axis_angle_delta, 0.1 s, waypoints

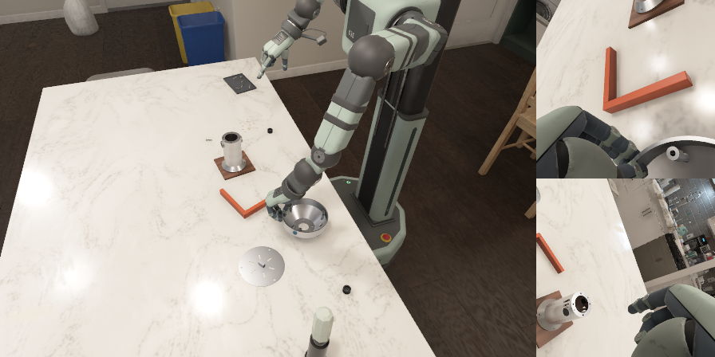R 412 18 1067, 14 -15 -98, 93 36 7, 61, tips 13 -11 103, 13 89 104, 5 37 63, -8 34 55. L 492 344 808, -15 9 -98, -82 54 17, 0, tips 13 -34 103, 17 -43 105, 5 -42 105, -10 -37 101. Base. Camera 733 978 1613, -22 -68 -70, -95 31 -1

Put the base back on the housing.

right position: 0.0 0.0 0.0; rotation: 0.93 -0.35 -0.14 0.3; gripper: 6.1; thumb: 0.1 0.0 0.0; index: 0.0 0.0 0.0; middle: 0.0 0.0 0.1; ring: 0.0 0.0 0.0
left position: 0.1 0.0 0.5; rotation: 0.57 0.82 -0.02 3.5; gripper: 0.0; thumb: 0.4 -3.0 -1.7; index: -0.1 1.9 -1.0; middle: -0.1 1.0 -0.6; ring: 0.1 0.3 -0.1
base: 0.0 0.0 0.0
